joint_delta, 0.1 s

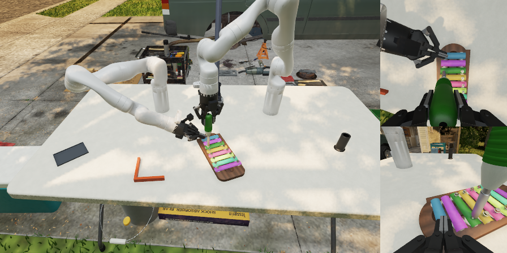R joints -41 81 -52 128 -43 9 153, 352 -73 44, -7 89 -46, 100 8 0, 0. L joints 30 35 -27 84 18 64 -85, 408 -37 189, 1 0 -100, -41 91 0, 36. Camera 1209 -29 790, -78 -9 -62, -9 100 -3

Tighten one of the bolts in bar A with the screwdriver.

R503503502499499492500500 L487500482497501507500490
